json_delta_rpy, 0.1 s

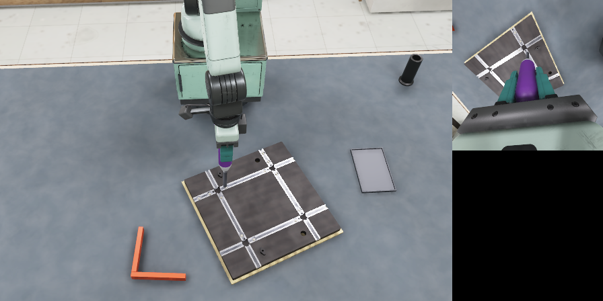R 369 1 193, 0 0 -100, -100 -4 0, 34. Camera 1001 -31 1071, -58 3 -81, 5 100 0

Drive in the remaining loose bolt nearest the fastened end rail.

{"arm": {"position": {"x": -0.1, "y": 0.0, "z": -0.9}, "grip": 0.26}}
